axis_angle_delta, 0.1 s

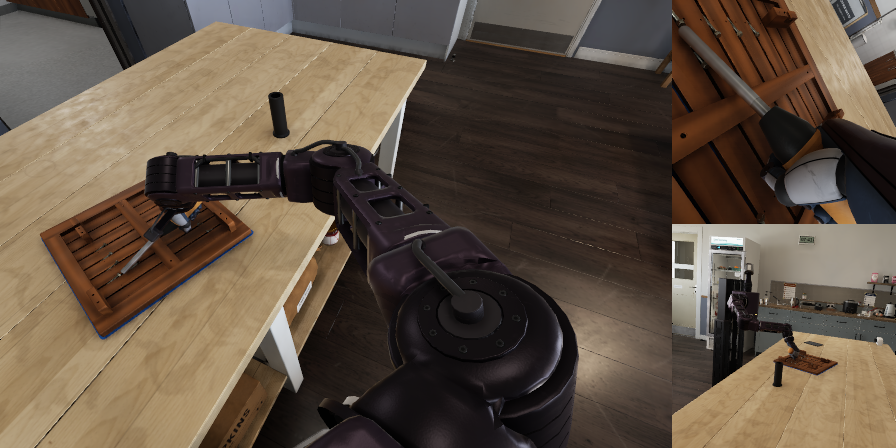R 602 -208 782, -10 -26 -96, 99 10 -13, 0, tips 31 50 88, 17 31 70, 5 25 66, -7 21 63, -18 23 65. Base. Head -51 50. Camera 100 -62 1300, 41 -50 -77, -77 -63 0

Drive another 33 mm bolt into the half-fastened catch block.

position: 0.2 1.0 -0.1; rotation: 0.03 0.11 0.99 0.5; thumb: -0.2 1.3 -0.8; index: 0.0 0.6 -2.6; middle: -0.1 1.3 -2.3; ring: -0.1 1.4 -2.0; little: -0.1 0.9 -2.7
